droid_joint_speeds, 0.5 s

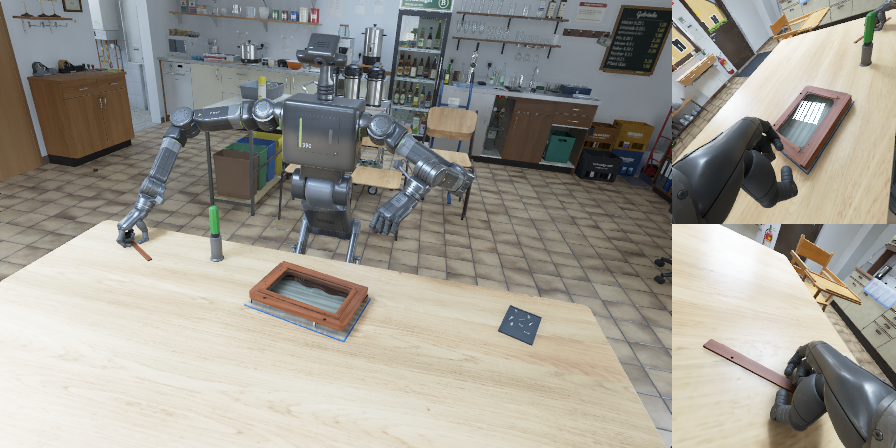R joints 42 79 -79 81 38 -17 80, 429 -566 -4, 14 14 -98, 85 -52 4, 12, tips 17 28 105, 18 65 107, 6 44 73, -10 40 65, -22 39 59. L joints 35 64 -20 106 89 -76 -9, 432 308 225, -12 -13 -98, -78 63 1, 13, tips 17 -27 106, 18 -67 107, 7 -44 74, -10 -40 66, -21 -39 59. Torso joints 311. Base. Camera 1499 377 779, -87 -17 -45, -23 97 7

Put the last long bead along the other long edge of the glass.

[0.00, 0.00, 0.00, 0.00, 0.00, 0.00, 0.00, 1.00, 0.001, 0.011, -0.002, 0.002, -0.011, -0.003, 0.000, 0.000, -0.008, 0.000, 0.000, -0.008, 0.001, 0.002, -0.004, 0.00, 0.00, 0.00, 0.00, 0.00, 0.00, 0.00, 0.86, 0.000, 0.000, 0.000, 0.000, 0.000, 0.000, 0.000, 0.000, 0.000, 0.000, 0.000, 0.000, 0.000, 0.000, 0.000, 0.000, 0.000, 0.000, 0.000]
